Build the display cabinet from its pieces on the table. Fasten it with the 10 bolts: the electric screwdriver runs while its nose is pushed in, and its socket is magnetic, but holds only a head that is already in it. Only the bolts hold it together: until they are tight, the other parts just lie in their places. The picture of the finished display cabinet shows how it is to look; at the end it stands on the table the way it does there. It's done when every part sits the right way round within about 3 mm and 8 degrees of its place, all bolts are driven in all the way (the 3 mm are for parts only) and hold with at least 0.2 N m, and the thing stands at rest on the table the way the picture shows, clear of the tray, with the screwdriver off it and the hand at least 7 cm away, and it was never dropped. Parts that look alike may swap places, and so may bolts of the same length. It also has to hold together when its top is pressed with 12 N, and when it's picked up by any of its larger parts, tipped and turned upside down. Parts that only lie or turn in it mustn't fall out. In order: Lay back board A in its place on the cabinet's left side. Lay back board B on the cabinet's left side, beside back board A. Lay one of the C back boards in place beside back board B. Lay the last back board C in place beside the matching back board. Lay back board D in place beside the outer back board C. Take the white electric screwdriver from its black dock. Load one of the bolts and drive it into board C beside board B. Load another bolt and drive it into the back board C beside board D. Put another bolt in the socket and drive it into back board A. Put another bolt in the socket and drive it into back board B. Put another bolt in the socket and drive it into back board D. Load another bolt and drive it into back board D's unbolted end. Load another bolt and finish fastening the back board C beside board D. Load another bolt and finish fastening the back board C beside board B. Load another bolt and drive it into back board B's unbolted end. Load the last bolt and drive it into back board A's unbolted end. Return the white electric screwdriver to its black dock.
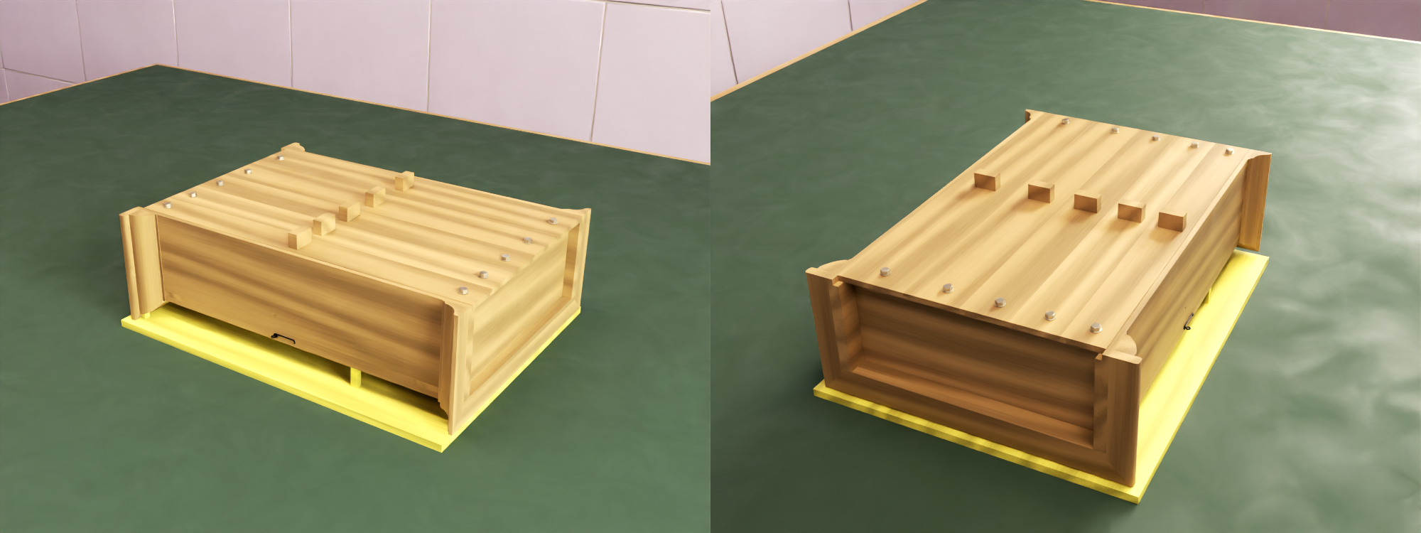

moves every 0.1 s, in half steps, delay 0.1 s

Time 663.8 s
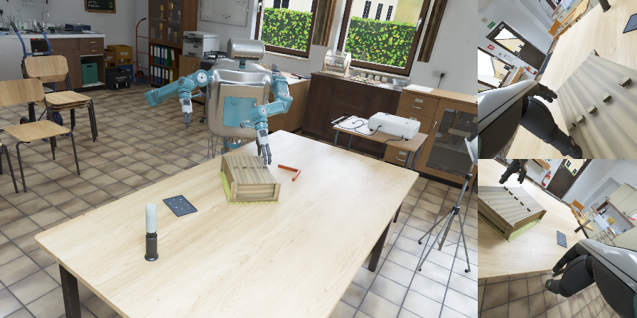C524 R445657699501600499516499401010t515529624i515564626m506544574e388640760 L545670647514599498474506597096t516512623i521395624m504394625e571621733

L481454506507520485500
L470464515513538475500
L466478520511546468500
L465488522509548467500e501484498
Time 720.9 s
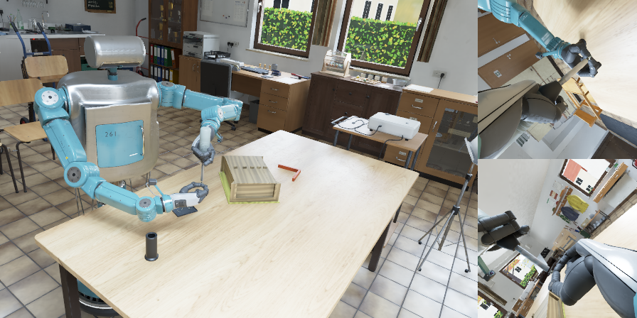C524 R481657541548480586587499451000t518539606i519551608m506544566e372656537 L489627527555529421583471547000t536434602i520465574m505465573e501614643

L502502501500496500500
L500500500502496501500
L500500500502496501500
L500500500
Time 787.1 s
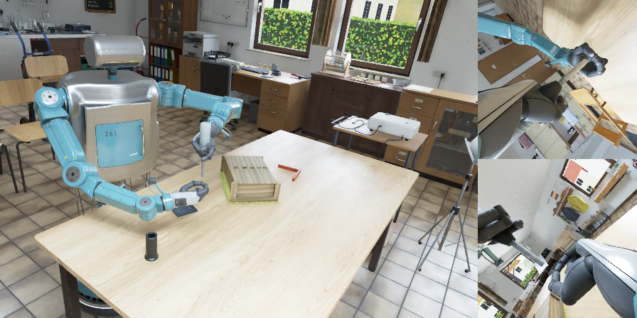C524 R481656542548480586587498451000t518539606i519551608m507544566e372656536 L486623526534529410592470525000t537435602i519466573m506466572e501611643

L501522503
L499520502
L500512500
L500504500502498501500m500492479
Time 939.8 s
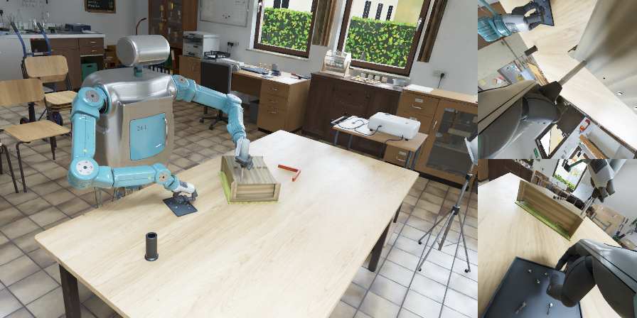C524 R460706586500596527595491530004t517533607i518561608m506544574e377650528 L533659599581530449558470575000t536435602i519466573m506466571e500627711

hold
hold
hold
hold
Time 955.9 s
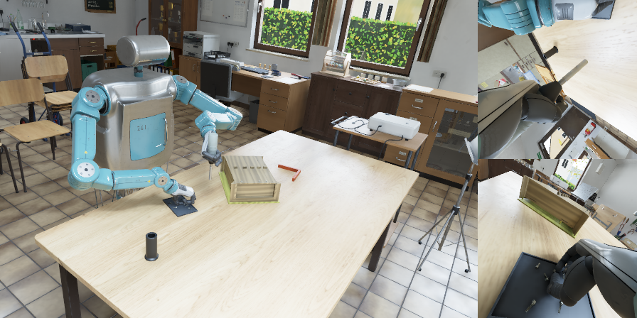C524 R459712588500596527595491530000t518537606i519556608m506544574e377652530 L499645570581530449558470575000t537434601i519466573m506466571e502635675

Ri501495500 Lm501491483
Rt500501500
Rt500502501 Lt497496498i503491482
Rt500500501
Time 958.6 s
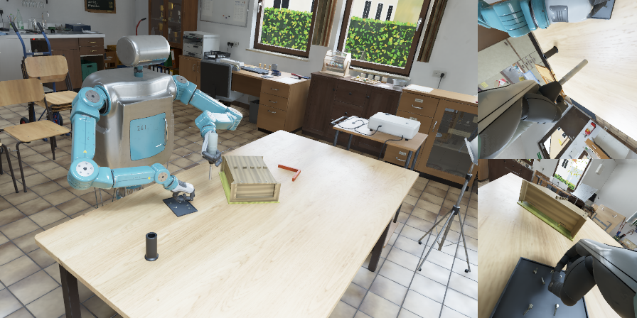C524 R459707588500596527595492530000t518538606i519551608m506544566e377651529 L499645570581530449558470575000t537435602i520466573m505466571e502635675

hold
hold
hold
Lt497496499
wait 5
R502500501502502501500
R510498501509506499500 L499498502
R520498502518512497500 L499496502
R528496503527516496500 L499498502502498501500
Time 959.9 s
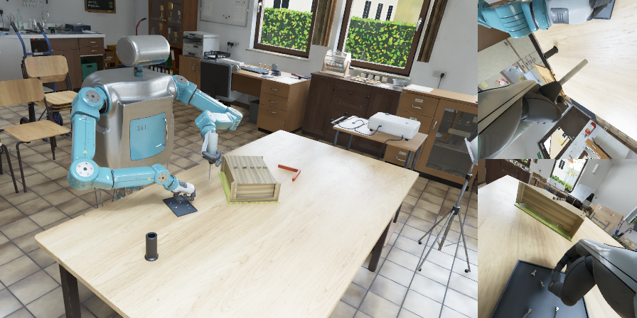C524 R461707589502594533596489525000t518538606i519551608m506544566e376652530 L499645570581530449558470575000t537435602i520466573m505466571e502635676

R535492503531518495500
R535488501533518494500 L500498500499496502500
R534486500533516494500 L501498503499496502500
R530484499535514497500 L501498503501496503500
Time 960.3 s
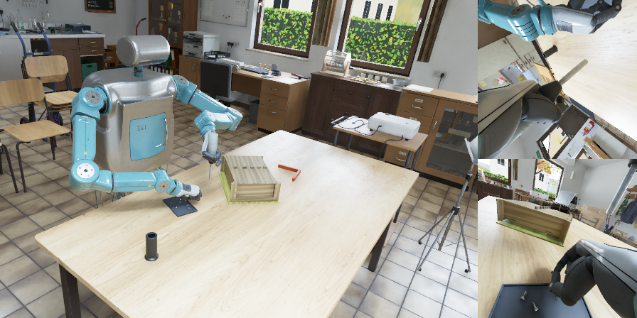C524 R469704590511583554598481508000t518538606i519551608m506544566e377654532 L499645570582530451557470577000t537435602i520466573m505466571e501635675

R527484501535514497500 L502498501502494501500t497495497
R527484501537514497500 L500498500500494500500
R526482498537512497500 L500500500500494500500
R525478495536512499500 L501500503499494502500
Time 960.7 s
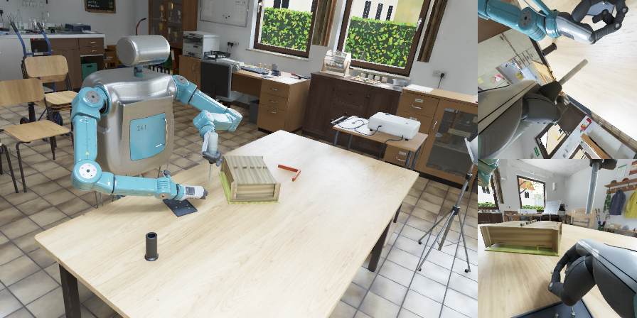C524 R475700591519566573598479493000t518538606i519551608m506544566e378655533 L499645571584530455553469579000t537435602i520466573m505466571e501636674

R523476495538510500500 L501500503501494503500
R521476494538508500500 Lm501492483
R519478494539506498500 L500498500500496500500
R520476490538506500500 L501500503500494500500
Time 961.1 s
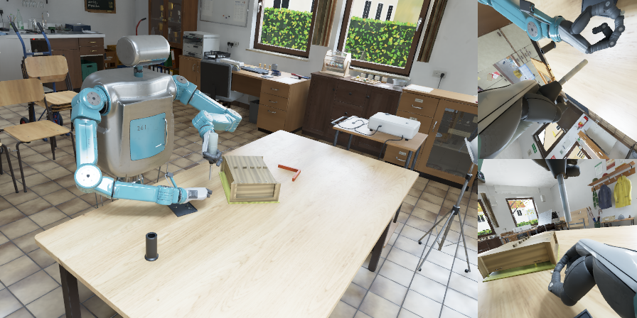C524 R480694590524543587597482482000t517538606i519551608m506544566e377663542 L500645571586530458550470581000t537435602i520466573m505466571e501636673

R519476487538506500500 Lt498495497
R516474484538504500500 L499498502501498503500
R512476483538502500500 L499498502501498503500
R511476478538500500500
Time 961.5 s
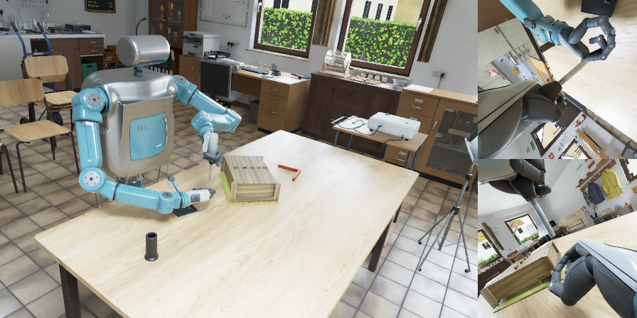C524 R484687587527517595596488475000t517538606i519551608m506544566e379667549 L500645572586530460549469582000t537435602i520466573m505466571e500637672

R509480478537498502500 L498498499500498500500
R509480478537498502500
R509480480535498501500
R508482482529496501500
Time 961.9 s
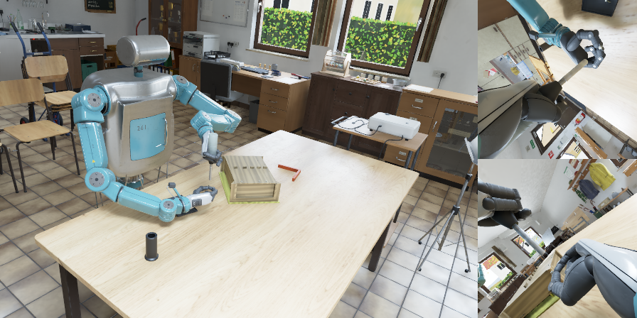C524 R486682582525490596597496474000t517538606i519551608m506544566e384668553 L500645571587530461548469582000t537435602i520466573m505466571e500637672

R506488483523496501500
L500500500
R501498498
hold
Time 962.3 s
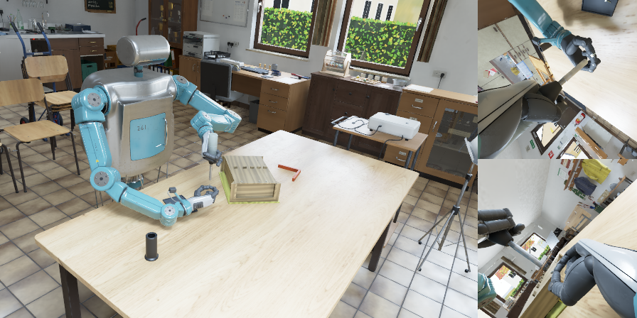C524 R486679580524480595597499476000t517538606i519551608m506544566e387668554 L500645571587530461548469582000t537435602i520466573m505466571e500637672

R500500500500500500500
R500500500 Lt497495498
hold
hold
hold
Lt497495497i501491482
hold
hold
Lt497495497
hold
hold
Li502491482
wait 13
Lt497496497i503491482
hold
hold
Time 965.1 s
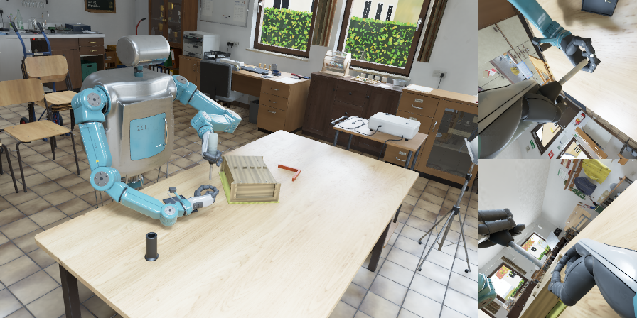C524 R486679580524480595597499476000t517538606i519551608m506544566e387668554 L500645571587530461548469582000t537435602i520466573m505466571e500637672

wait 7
Li502491482
hold
Lt497496499
hold
hold
L500502500
L499510497499504502500
L499520497501508503500
L499520497
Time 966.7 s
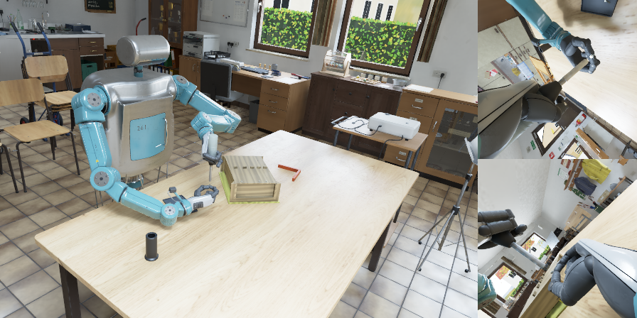C524 R486679580524480595597499476000t517538606i519551608m506544566e387668554 L500648571586530458550470581000t537435602i520466573m505466571e500638673

L498516499
R500498500 L498510499t497495497
L502506501500498500500
L502502501500496500500
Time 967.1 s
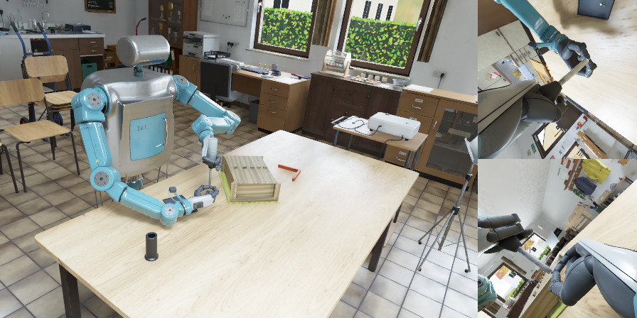C524 R486679580524480595597499476000t517538606i519551608m506544566e387668554 L500650571586530458550469581000t537435602i520466573m505466571e499639674

L499502502
L499502502501496503500t498495497
L499502502
L499500502500496500500
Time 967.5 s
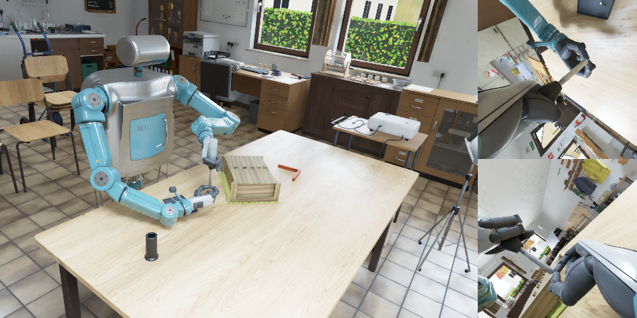C524 R486679580524480595597499476000t517538606i519551608m506544566e387668554 L500651571587530460548470582000t537435602i520466573m505466571e499640673

L499500502
hold
L499500502501498503500
L499494502
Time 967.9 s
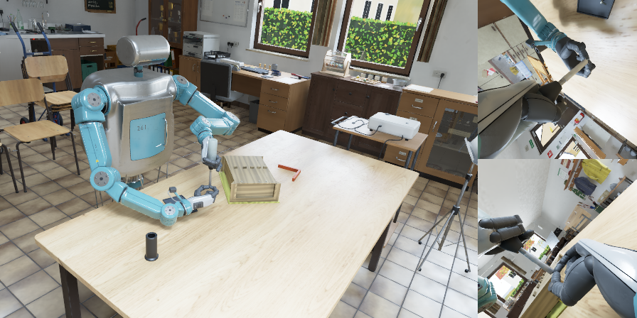C524 R486679580524480595597499476000t517538606i519551608m506544566e387668554 L500651571587530462547470583000t537435602i520466573m505466571e498640672

L497488501
L497480501
L500476500
L500476500
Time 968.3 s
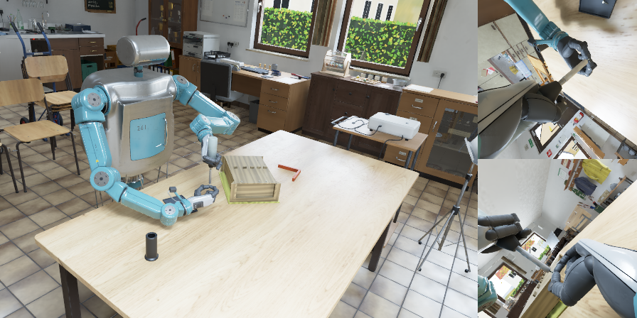C524 R486679580524480595597499476000t517539606i519550607m506544566e387668554 L500648572588530462546470583000t537435602i520466573m505466571e499639672

R500502500 L498482499
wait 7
Lt497495497
hold
hold
hold
hold
hold
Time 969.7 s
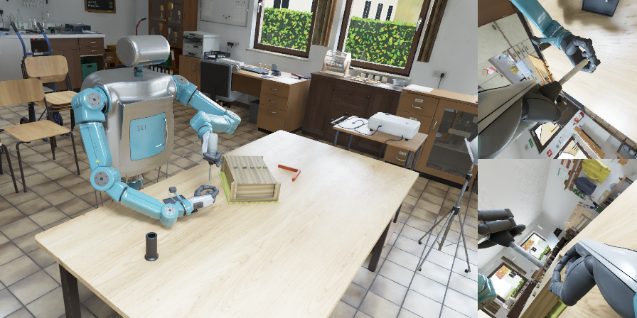C524 R486680580524480595597499476000t517539606i519550607m506544566e387668554 L500646571588530462546470583000t537435601i520466573m505466571e500638671

hold
Lt497496498
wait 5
Li501490482
hold
hold
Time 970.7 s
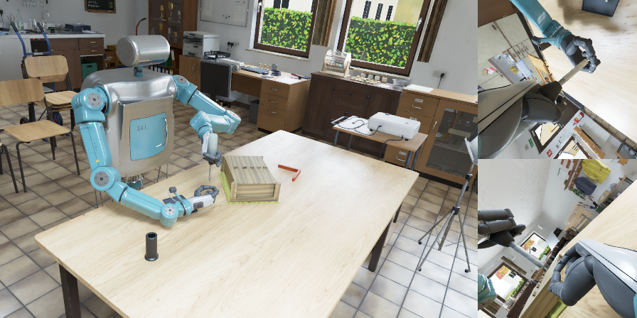C524 R486680580524480595597499476000t517539606i519550607m506544566e387668554 L500646571588530462546470583000t536435602i519466573m505466571e500638671

Lt497496498
hold
hold
Li502491482
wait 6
Li503491482
hold
hold
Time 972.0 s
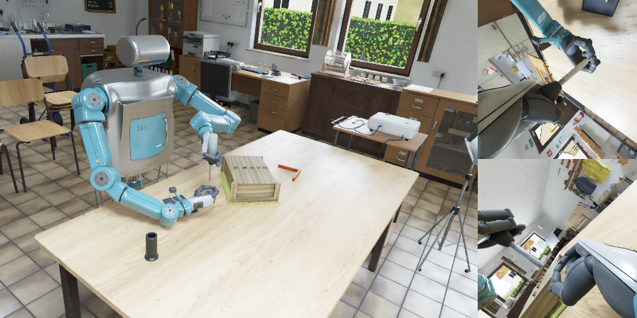C524 R486680580524480595597499476000t517539606i519550607m506544566e387668554 L500646571588530462546470583000t536435602i520466573m505466571e500638671

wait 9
Lt498496498
hold
hold
hold
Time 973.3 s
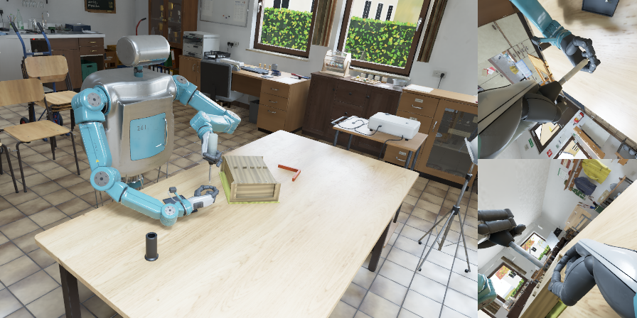C524 R486680580524480595597499476000t517539606i519550607m506544566e387668554 L500646571588530462546470583000t537435602i520466573m506466571e500638671

Li502491482
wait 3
R497500495t500502499 L501498503
R493500470498500499500t500501500i500502500m500500502 L512500508502498501500
R486500460493494496500t500497500i499507500m500498504 L527504513506496502500
R480502502477482488500t500495501i499510501m500500507 L542506520508494502500
R479504558461470479500 L551504525507494504500
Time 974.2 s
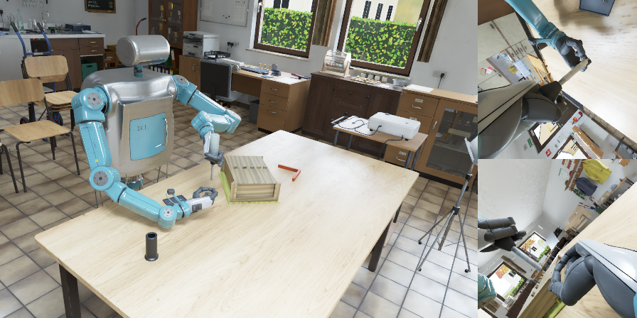C524 R484680575520484597598496479000t517538606i519554607m506543569e388666551 L504647574588531465545468583000t537435602i520466573m506466571e501637674

R479504590457464471500i499504500 L552502528509494505500
R480506599457462469500m500500502 L552502528510494503500
R480512594456460467500m500500501 L551504530510494503500
R474516584455456464500 L551506530509494505500
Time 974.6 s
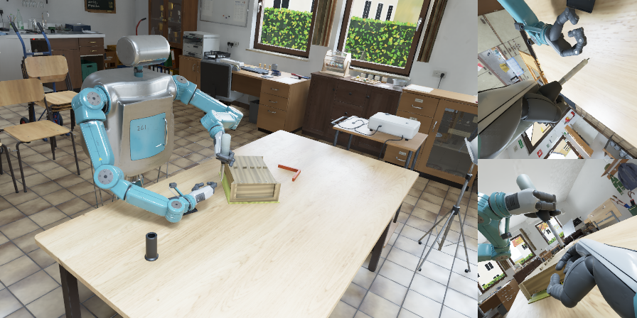C524 R479683594494514599596473510003t517534607i518560608m506543574e394664553 L515648580589534471542463583000t537435602i520466573m506466571e503633680

R465518567456454462500e537476497 L550506527507494504500
R461520548458452461500 L548506526508494502500i501490482
R458520532460450462500 L548504526510494503500
R458516524459450463500 L549506529509494505500
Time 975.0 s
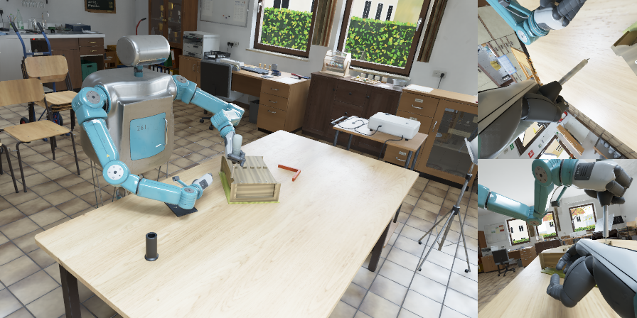C524 R471689606471550582575458552003t517534607i518560608m506543574e401659552 L526649586590537477539459583000t537435602i519466573m505466571e504630685

R462514513461448464500 L550506527509494505500t497496498
R466514501463446465500 L549504523510494503500
R469518492464444467500 L551504523508494502500
R471520484466442470500 L550506527507494504500
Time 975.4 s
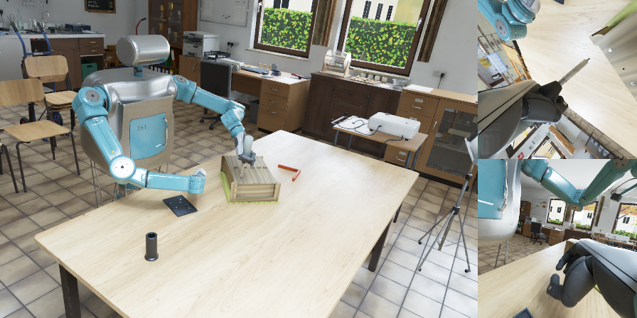C524 R462693607463579549536464586003t517534607i518560608m506543574e407653551 L538651591590540483536454582000t536435602i519466573m505466571e505627688

R477520474468442470500e533464496 L548506528509494505500i502491482
R480522464469444473500 L544508525508494502500
R483528469472452476500 L532518517506496502500
R487532481481464481500 L520528511
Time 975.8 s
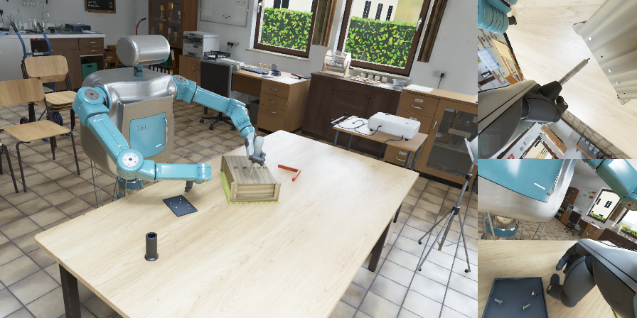C524 R458699599468594512490484598003t517534607i518560608m506543574e413647551 L548653597590542489533451581000t536435602i519466573m505466571e505626690

R492532491490480491500 L506526506501498503500
R499528497 L499518504
R500516500 L498508499
R500506500
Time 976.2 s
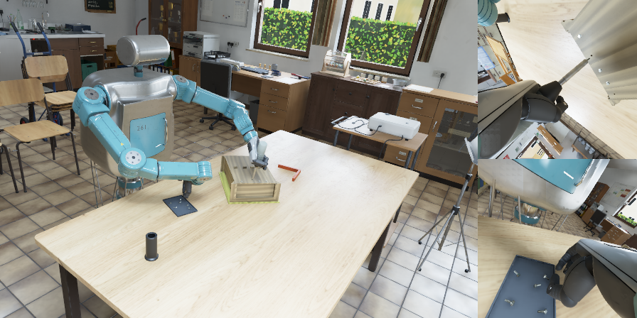C524 R457705597473596502477491597003t517534607i518560608m506543574e413648552 L550658598590543491532450580000t536435602i519466573m505466571e505628691

hold
Li503491482
hold
hold
Lt497495497
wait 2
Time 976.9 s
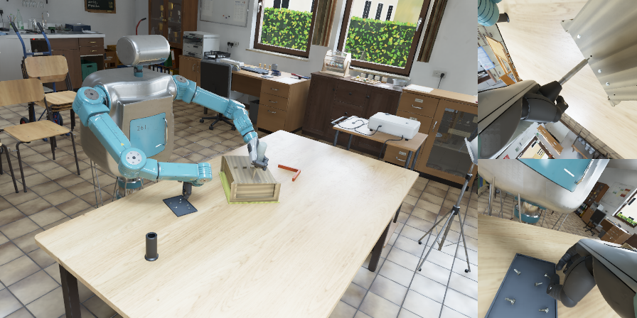C524 R457706597473596502477491597003t517534607i518560608m506543574e413648552 L550658598590543491532450580000t537435601i520466573m506466571e505628691

hold
hold
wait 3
Lt497496498
Li502491482
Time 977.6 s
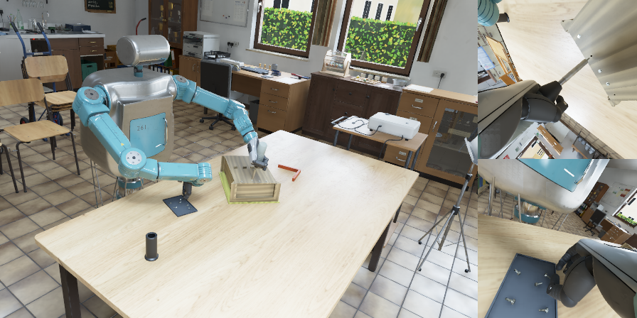C524 R457706597473596502477491597003t517534607i518560608m506543574e413648552 L550658598590543491532450580000t537435602i520466573m506466571e505628691

hold
hold
hold
hold
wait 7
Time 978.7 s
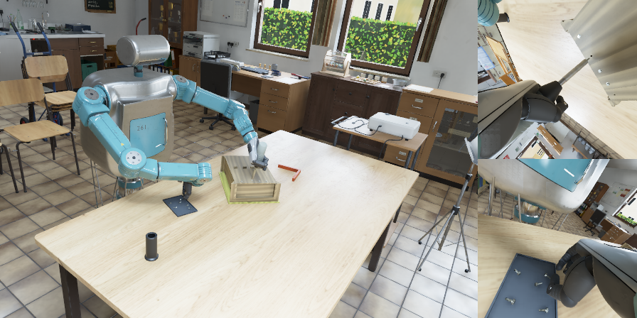C524 R457706597473596502477491597003t517534607i518560608m506543574e413648552 L550658598590543491532450580000t537435602i520466573m506466571e505628691

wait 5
Lt498496498
hold
L497500503
L496504505
L498506506
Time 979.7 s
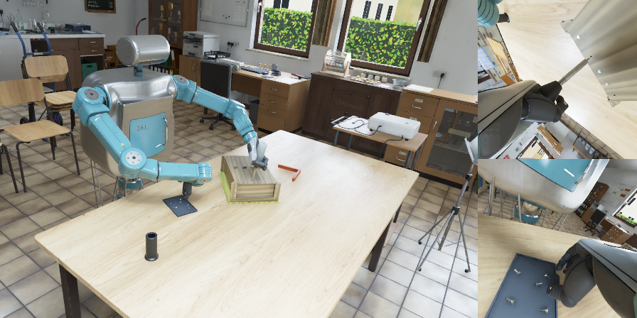C524 R457706597473596502477491597003t517534607i518560608m506543574e413648552 L549659599590543491532450580000t537435602i520466573m506466571e504628691

L499506504
L498504499
L498502499
L498502499
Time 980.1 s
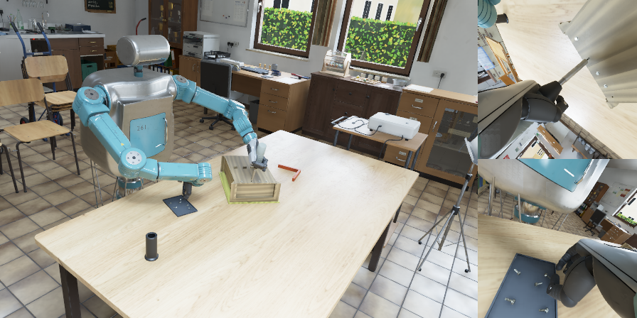C524 R457706597473596502477491597003t517534607i518560608m506543574e413648552 L549660599590543491532450580000t537435602i520466573m506466571e504629691

L500502500
Lt497496498
hold
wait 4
L499498502498500499500
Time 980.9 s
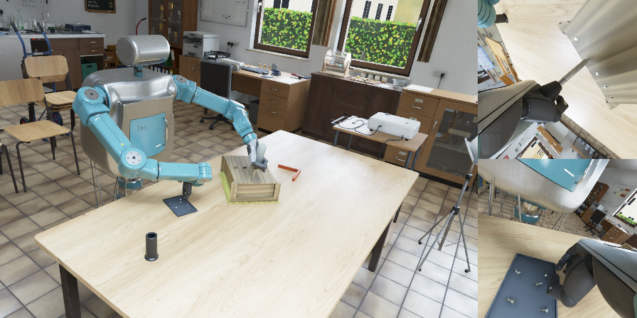C524 R457706597473596502477491597003t517534607i518560608m506543574e413648552 L549661599590543491532450580000t537435602i520466573m506466571e504629691

L495494509490500497500
L492490516483500494500m500492483
L490488524476500490500
L489488528472500489500
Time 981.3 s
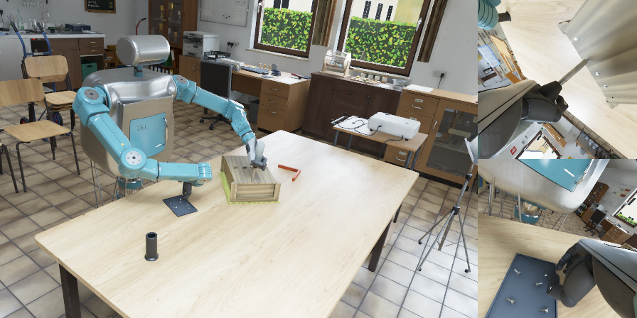C524 R457706597473596502477491597003t517534607i518560608m506543574e413648552 L548659602592537486530458586000t537435602i520466573m505466571e502631698

L489492526474500489500
L491496522480500491500
L494502513489502494500
L496506505e496500511
